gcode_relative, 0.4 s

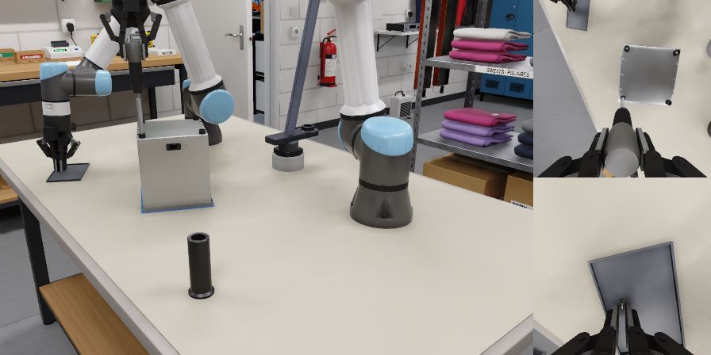R 577 -386 792, 9 4 -99, -72 69 -4, 8. L 489 33 1155, 1 1 -100, -94 34 -1, 34. Camera 964 1124 1275, -58 -74 -35, -79 62 0

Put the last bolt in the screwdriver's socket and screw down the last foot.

T1 G91 G1 X-0.2 Y-0.2 Z-3.7 A0.0 B0.0 C0.0 S8.8
T2 G91 G1 X0.0 Y0.0 Z0.0 A0.0 B0.0 C0.0 S24.2
